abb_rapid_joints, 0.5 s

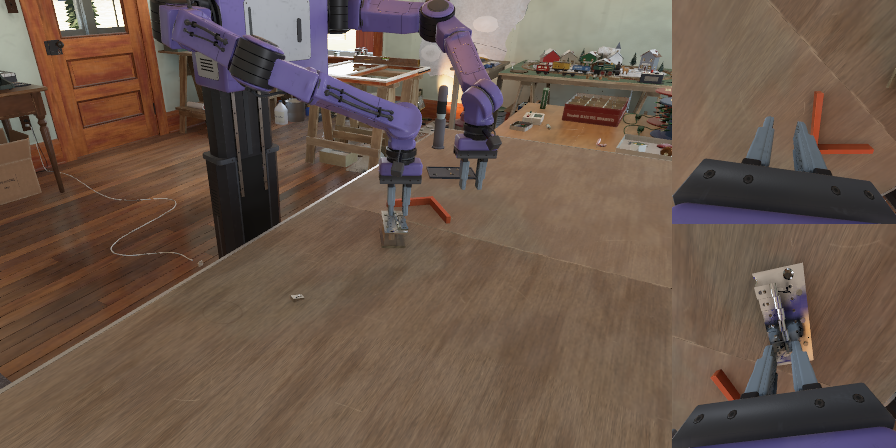R joints 78 0 69 62 66 78 86, 510 45 58, 1 0 -100, -69 -72 0, 23. L joints 89 35 61 73 79 73 -28, 580 240 92, 0 0 -100, -69 -72 0, 29. Torso joints 816. Base. Camera 1161 -746 524, -66 60 -45, 67 74 0
T_ROB_R: MoveAbsJ [78.0,-0.1,69.4,62.0,66.0,78.5,86.2], vmax, fine, tool0;
T_ROB_R: g_MoveTo 22.9;
T_ROB_L: MoveAbsJ [89.5,34.8,60.7,72.8,78.8,72.7,-28.3], vmax, fine, tool0;
T_ROB_L: g_MoveTo 28.9;
Set_torso [816.0];
Set_base [0.0,0.0,0.0];

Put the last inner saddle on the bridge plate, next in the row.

T_ROB_R: MoveAbsJ [77.5,-0.4,69.3,61.1,66.0,78.2,85.8], vmax, fine, tool0;
T_ROB_R: g_MoveTo 0.0;
T_ROB_L: MoveAbsJ [89.4,34.7,60.7,72.6,78.9,72.7,-28.4], vmax, fine, tool0;
